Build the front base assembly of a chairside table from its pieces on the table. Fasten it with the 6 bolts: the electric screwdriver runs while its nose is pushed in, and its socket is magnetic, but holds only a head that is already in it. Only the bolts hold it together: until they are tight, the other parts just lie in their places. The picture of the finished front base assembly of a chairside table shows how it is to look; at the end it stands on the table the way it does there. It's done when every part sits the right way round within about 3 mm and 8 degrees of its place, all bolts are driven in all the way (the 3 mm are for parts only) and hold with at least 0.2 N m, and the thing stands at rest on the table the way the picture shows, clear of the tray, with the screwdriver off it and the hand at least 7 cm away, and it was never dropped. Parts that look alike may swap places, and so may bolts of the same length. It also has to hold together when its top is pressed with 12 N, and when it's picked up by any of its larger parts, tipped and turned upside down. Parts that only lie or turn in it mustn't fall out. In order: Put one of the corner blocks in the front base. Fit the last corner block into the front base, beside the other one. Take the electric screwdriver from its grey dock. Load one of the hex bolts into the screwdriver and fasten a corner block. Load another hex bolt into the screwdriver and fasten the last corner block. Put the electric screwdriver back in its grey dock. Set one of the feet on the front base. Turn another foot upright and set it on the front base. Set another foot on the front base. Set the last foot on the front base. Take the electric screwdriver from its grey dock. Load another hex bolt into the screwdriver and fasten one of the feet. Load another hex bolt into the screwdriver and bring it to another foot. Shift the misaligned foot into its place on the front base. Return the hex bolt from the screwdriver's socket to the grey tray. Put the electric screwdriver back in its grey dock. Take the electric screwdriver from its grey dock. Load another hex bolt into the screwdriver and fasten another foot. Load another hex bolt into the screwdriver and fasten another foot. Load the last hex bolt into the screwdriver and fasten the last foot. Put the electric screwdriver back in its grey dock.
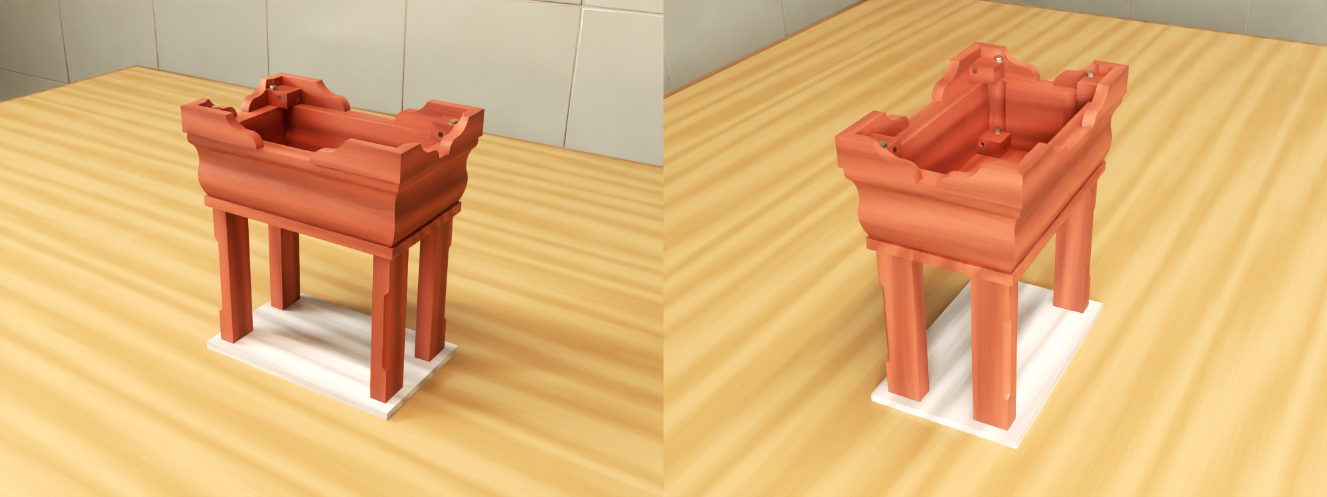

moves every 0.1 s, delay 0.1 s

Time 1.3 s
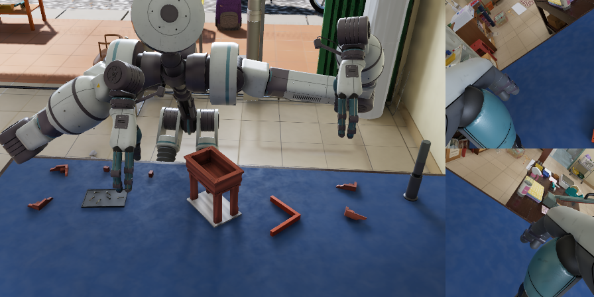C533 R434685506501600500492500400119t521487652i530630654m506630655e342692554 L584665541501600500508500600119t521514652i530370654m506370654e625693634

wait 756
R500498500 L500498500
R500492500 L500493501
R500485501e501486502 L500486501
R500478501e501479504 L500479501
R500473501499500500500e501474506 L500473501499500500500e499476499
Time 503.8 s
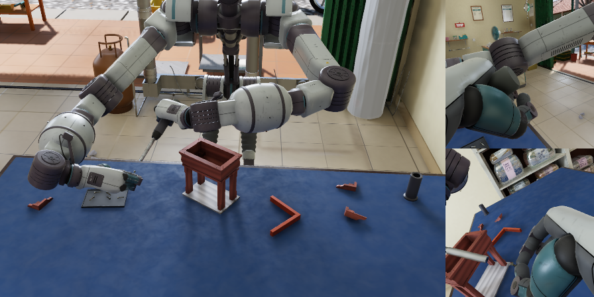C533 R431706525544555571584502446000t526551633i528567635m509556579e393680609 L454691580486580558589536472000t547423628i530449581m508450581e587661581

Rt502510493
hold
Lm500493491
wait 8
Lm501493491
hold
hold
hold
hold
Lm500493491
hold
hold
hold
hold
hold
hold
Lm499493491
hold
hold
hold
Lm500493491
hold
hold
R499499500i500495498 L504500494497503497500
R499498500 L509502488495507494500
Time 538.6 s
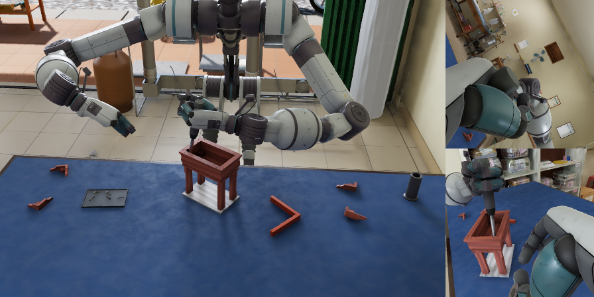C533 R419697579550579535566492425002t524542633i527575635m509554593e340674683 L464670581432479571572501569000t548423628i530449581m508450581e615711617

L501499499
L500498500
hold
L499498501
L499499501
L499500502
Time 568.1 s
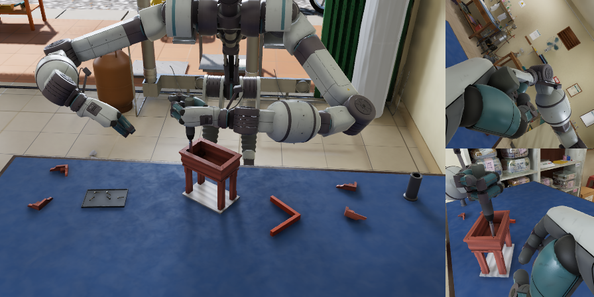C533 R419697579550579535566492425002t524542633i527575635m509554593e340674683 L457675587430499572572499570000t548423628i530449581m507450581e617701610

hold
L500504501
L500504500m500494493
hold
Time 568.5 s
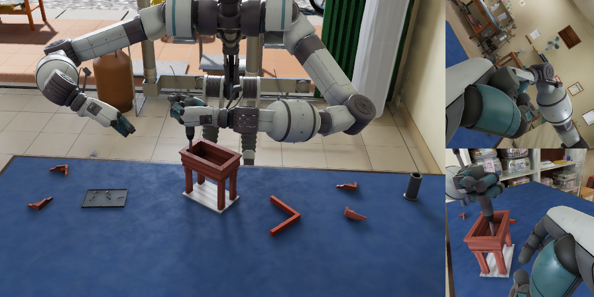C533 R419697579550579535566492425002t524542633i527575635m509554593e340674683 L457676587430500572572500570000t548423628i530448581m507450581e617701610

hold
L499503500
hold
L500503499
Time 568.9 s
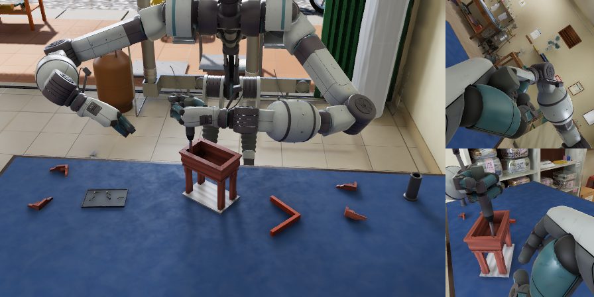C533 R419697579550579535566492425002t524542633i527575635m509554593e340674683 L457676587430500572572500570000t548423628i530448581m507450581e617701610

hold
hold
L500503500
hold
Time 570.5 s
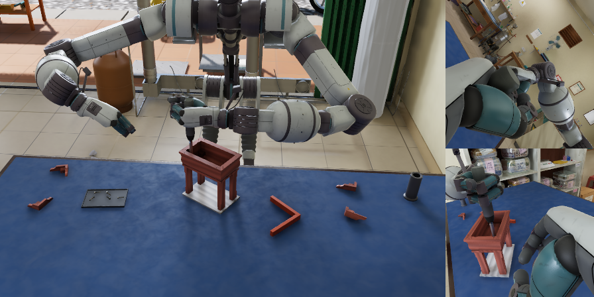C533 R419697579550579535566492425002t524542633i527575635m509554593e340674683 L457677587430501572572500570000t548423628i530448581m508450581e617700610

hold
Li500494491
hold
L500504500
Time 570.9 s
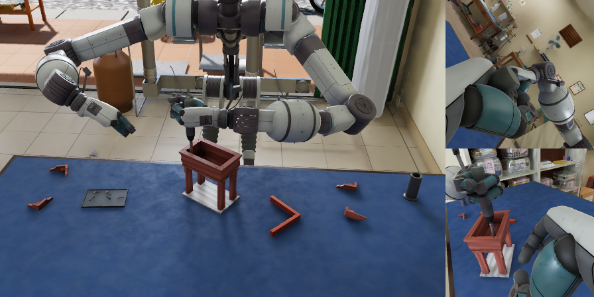C533 R419697579550579535566492425002t524542633i527575635m509554593e340674683 L457677587430501572572500570000t548423628i530448581m508450581e617700610

hold
Lm500494493
L500504499
hold
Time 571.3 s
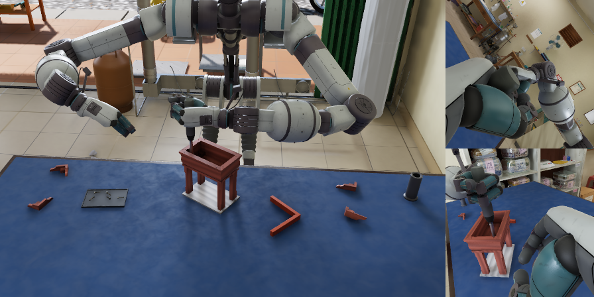C533 R419697579550579535566492425002t524542633i527575635m509554593e340674683 L457677588430502572572500570000t548423628i530448581m508450581e617700610

L499505499
hold
hold
hold
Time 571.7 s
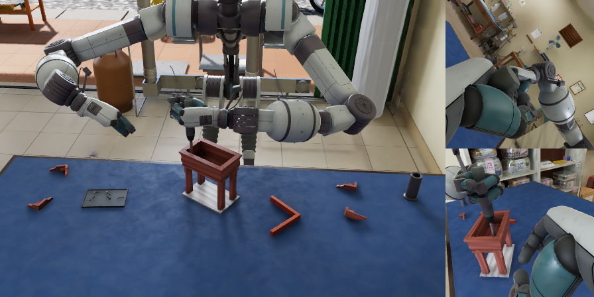C533 R419697579550579535566492425002t524542633i527575635m509554593e340674683 L457677587430502572572500570000t548423628i530448581m508450581e617700610

L500500499500500500500
hold
L500501499m500495492
hold
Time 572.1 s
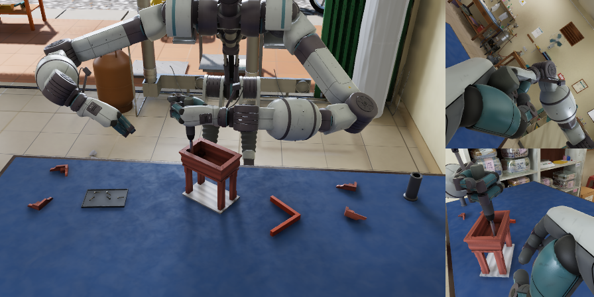C533 R419697579550579535566492425002t524542633i527575635m509554593e340674683 L457677587430504571572500570000t548423628i530448581m508450581e617699609

hold
hold
hold
hold
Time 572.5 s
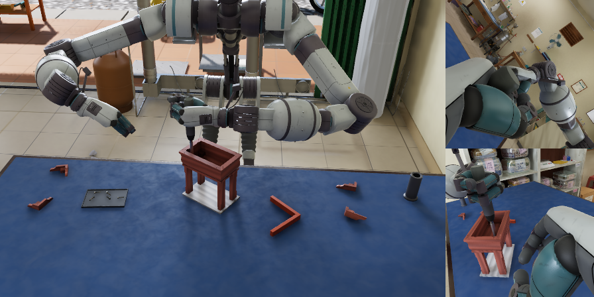C533 R419697579550579535566492425002t524542633i527575635m509554593e340674683 L457677587430504572572500570000t548423628i530448581m508450581e617699609

hold
Li501494491
L500501500
L500499499
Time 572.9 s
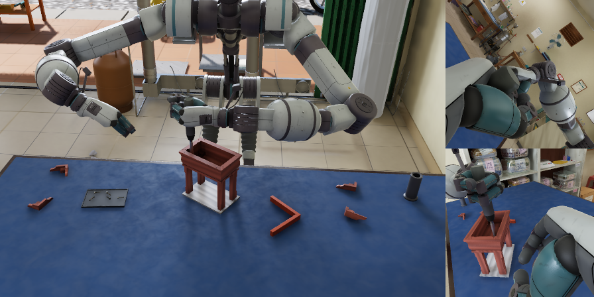C533 R419697579550579535566492425002t524542633i527575635m509554593e340674683 L457677587430503572572500570000t548423628i530448581m508450581e617699609

L500497499
L501496498
L502496498
L502496499m499495493
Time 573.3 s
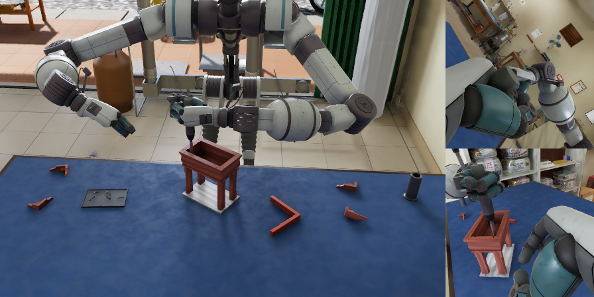C533 R419697579550579535566492425002t524542633i527575635m509554593e340674683 L457675587430502572572500570000t548423628i530448581m508450581e617699609

L502496500
L501497500
hold
hold
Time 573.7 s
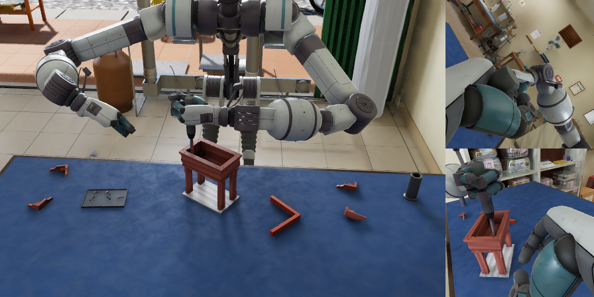C533 R419697579550579535566492425002t524542633i527575635m509554593e340674683 L457674586430501572572500570000t548423628i530448581m507450581e617699609

Lm500495493
hold
hold
hold
hold
Lm500495493
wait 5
Lm501495493
hold
hold
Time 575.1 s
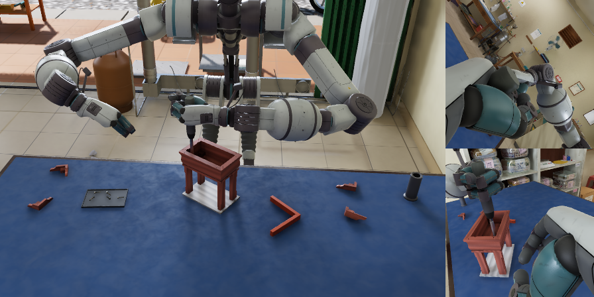C533 R419697579550579535566492425002t524542633i527575635m509554593e340674683 L457674586430501572572500570000t548423628i530448581m508450581e617699609

hold
Lm500495493
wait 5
Lm499495493
hold
hold
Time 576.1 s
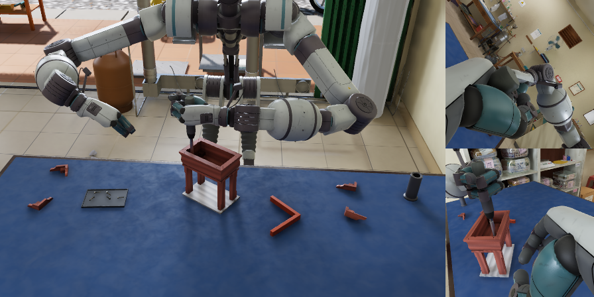C533 R419697579550579535566492425002t524542633i527575635m509554593e340674683 L457674586430501572572500570000t548423628i530448581m507450581e617699609

hold
hold
hold
hold
Lm500495493
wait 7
Lm501495493
hold
hold
hold
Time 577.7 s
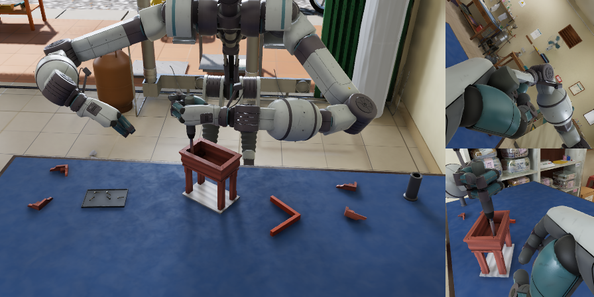C533 R419697579550579535566492425002t524542633i527575635m509554593e340674683 L457674586430501572572500570000t548423628i530448581m508450581e617699609

hold
Lm500495493
hold
hold
hold
Lm499495493
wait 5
Lm500495494
hold
hold
hold
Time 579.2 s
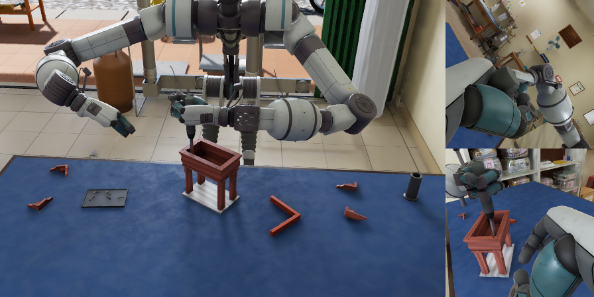C533 R419697579550579535566492425002t524542633i527575635m509554593e340674683 L457674586430501572572500570000t548423628i530448581m507450581e617699609

hold
hold
hold
hold
Lm501495493
hold
hold
Lm500495493
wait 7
Lm499495493
hold
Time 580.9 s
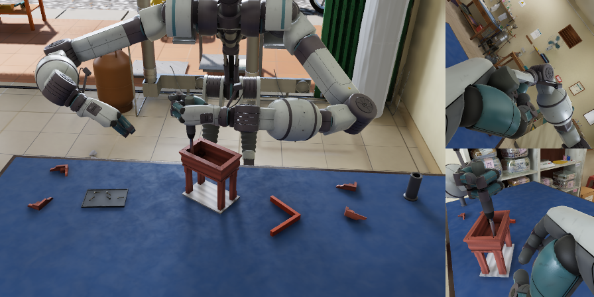C533 R419697579550579535566492425002t524542633i527575635m509554593e340674683 L457674586430501572572500570000t548423628i530448581m508450581e617699609

hold
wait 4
Lm500496492
hold
hold
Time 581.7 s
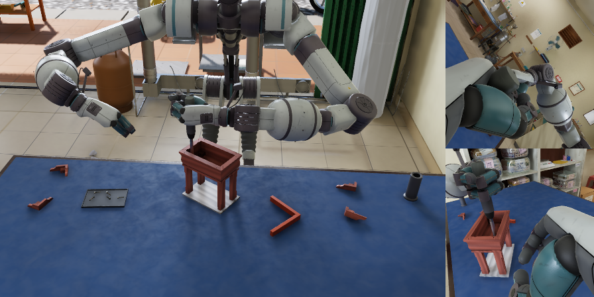C533 R419697579550579535566492425002t524542633i527575635m509554593e340674683 L457674586430501572572500570000t548423628i530448581m507450580e617699609

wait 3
Lm501495493
hold
hold
Lm500495493
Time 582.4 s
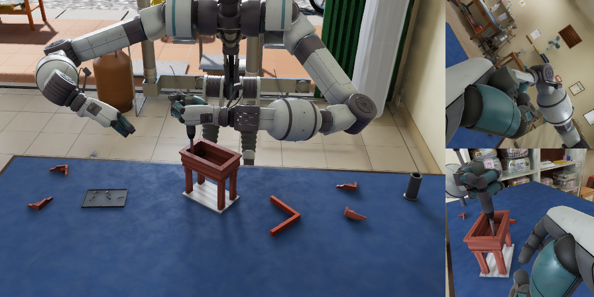C533 R419697579550579535566492425002t524542633i527575635m509554593e340674683 L457674586430501572572500570000t548423628i530448581m508450580e617699609

hold
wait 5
R506499496500498503500
R518499489500496508500
R529498482500492514500
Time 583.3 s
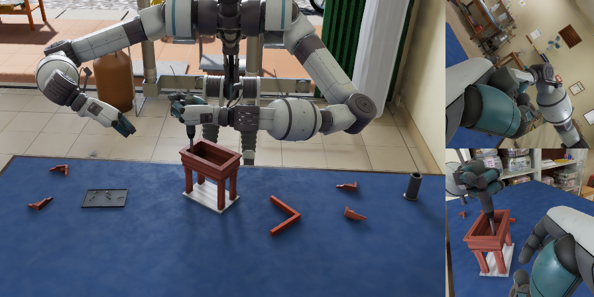C533 R422697577545581537568495427002t524542633i527575635m509554593e341676678 L457674587430501572572500570000t548423628i530448581m508450580e617699609

R536498478500488520500e528518435
R539498477500485523500 Lm499495494
R541499478501483526500
R541499479502481527500
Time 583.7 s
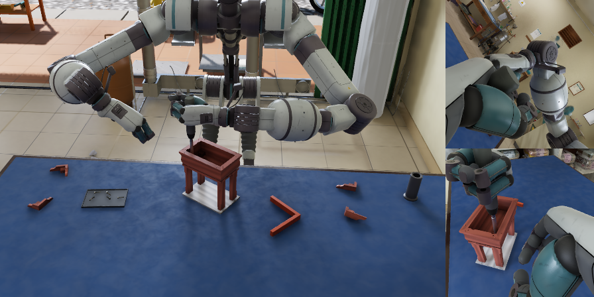C533 R435697568512589544579518442002t524542633i527575635m509554593e354681650 L457675586430501572572500570000t548423628i530448581m507450581e617700610

R540499479503480527500
R539501479505479527500
R538501480506479526500e557476432 Lm500495493
R539502481507478525500e555461437
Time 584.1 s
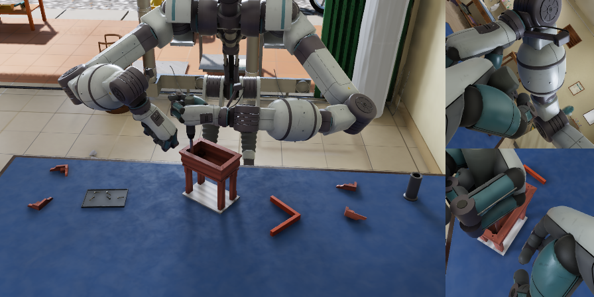C533 R449698560466582547579551468002t524542633i527575635m509554593e376675620 L457674586430501572572500570000t548423628i530448581m507450581e617700610

R540502480509478524500e556448442
R540503480509479523500e561445448
R537502480509482519500e561448457
R532503482507486515500e556455468
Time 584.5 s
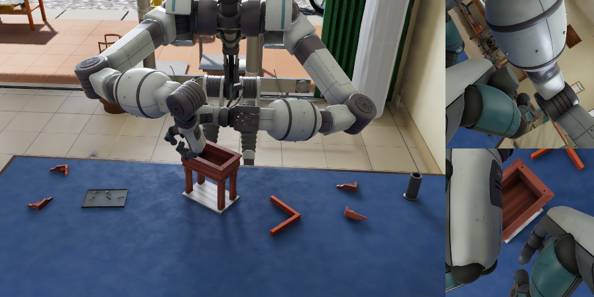C533 R463698552431559542564577498002t524542633i527575635m509554593e400654598 L458674586430501572572500570000t548423628i530448581m507450581e617699610

R525502486505491510500e545467478
R518499490503494506500e532476486 Lm501495493
R509500495
hold
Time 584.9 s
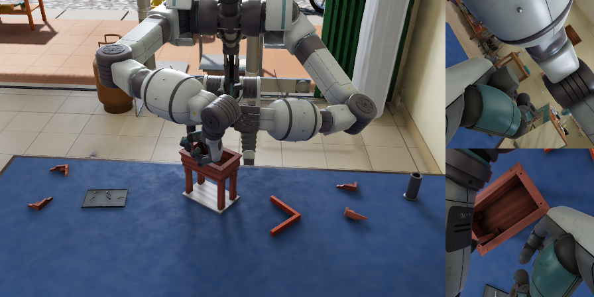C533 R471698547421548538555583509002t524542633i527575635m509554593e414644591 L457675586430501572572500570000t548423628i530448581m508450581e617700609

hold
hold
R500500501500500500500
Lm500496493
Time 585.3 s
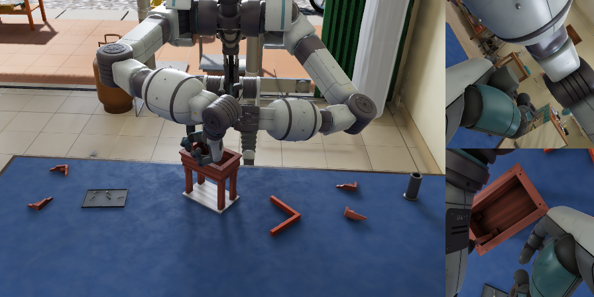C533 R471698547421549538555583508002t524542633i527575635m509554593e414644591 L457674586430501572572500570000t548423628i530448581m508450581e617699609

hold
hold
hold
Lm499495493
hold
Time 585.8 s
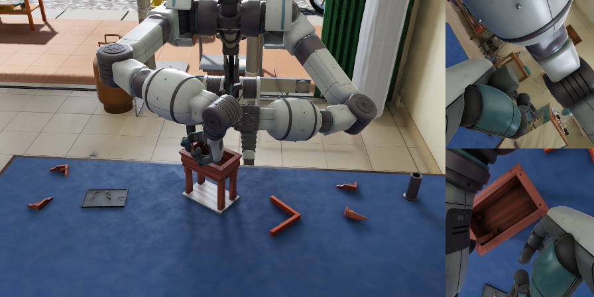C533 R471698547421548538555583509002t524542633i527575635m509554593e414644591 L457674586430501572572500570000t548423628i530448581m508450581e617699609

hold
hold
hold
hold
Lm500496493
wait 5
Lm501495493
hold
hold
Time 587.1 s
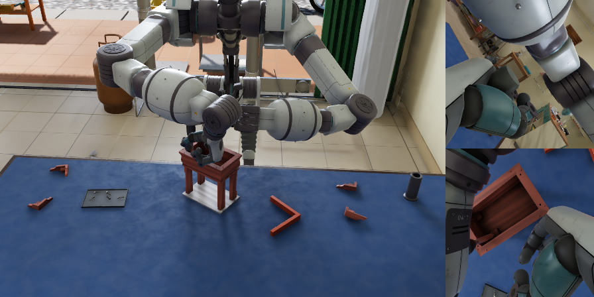C533 R471698547421549538555583509002t524542633i527575635m509554593e414644591 L457674586430501572572500570000t548423628i530448581m508450581e617699609

hold
hold
hold
Lm500496493
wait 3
Lm499495493
hold
hold
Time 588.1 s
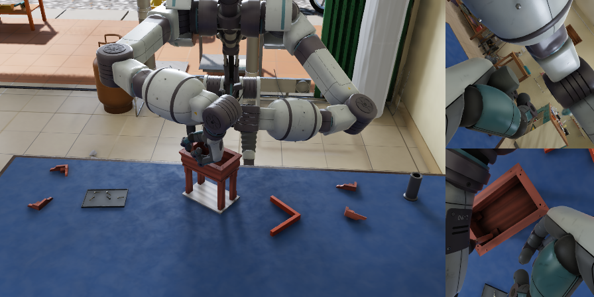C533 R471698547421548538555583509002t524542633i527575635m509554593e414644591 L457674586430501572572500570000t548423628i530448581m507450581e617699609

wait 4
Lm500496493
hold
hold
hold
Lm501495493
hold
hold
hold
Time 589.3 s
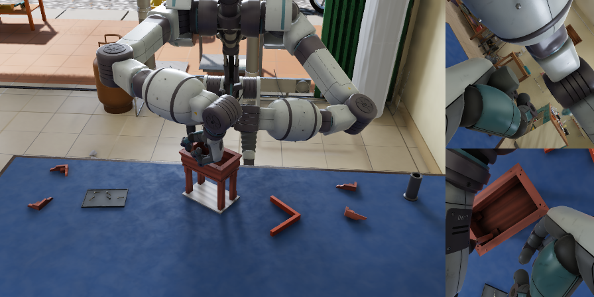C533 R471698547421549538555583509002t524542633i527575635m509554593e414644591 L457674586430501572572500570000t548423628i530448581m508450581e617700609

hold
hold
Lm500495494
hold
hold
hold
Lm499496493
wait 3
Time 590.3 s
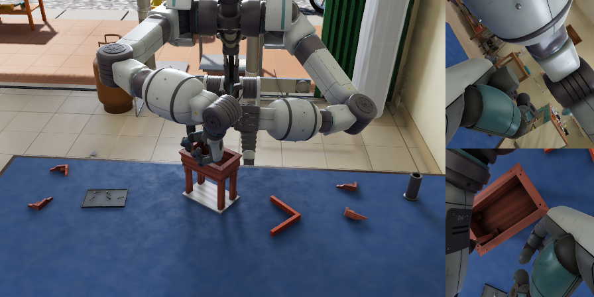C533 R471698547421548538555583509002t524542633i527575635m509554593e414644591 L457674586430501572572500570000t548423628i530448581m507450581e617699609

hold
hold
Lm500496493
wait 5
Lm501495493
hold
hold
hold
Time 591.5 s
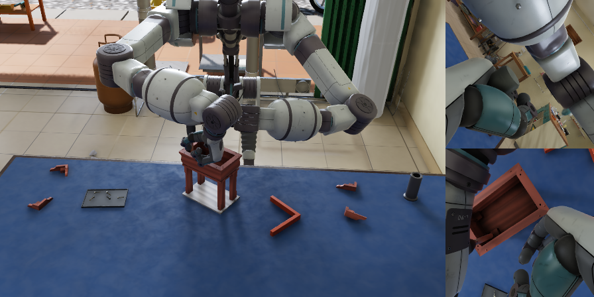C533 R471698547421548538555583509002t524542633i527575635m509554593e414644591 L457674586430501572572500570000t548423628i530448581m508450581e617700609

hold
hold
Lm500496493
hold
hold
hold
Lm499495494
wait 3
Lm500496493
Li500494490
hold
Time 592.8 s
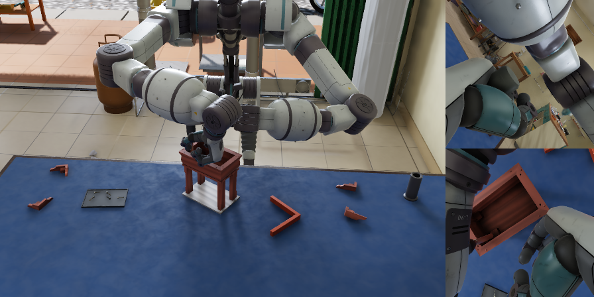C533 R471698547421548538555583509002t524542633i527575635m509554593e414644591 L457674586430501572572500570000t548423628i530448581m507450581e617699609

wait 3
Li501494491
hold
Lm501496494
hold
hold
